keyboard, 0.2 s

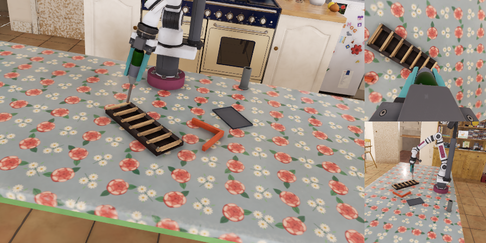R -112 469 1054, -24 96 -13, -93 -18 33, 37. Camera 644, 6 51 86, 99 -12 0

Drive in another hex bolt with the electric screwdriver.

> d5 w20 k3 q1 l6 x36
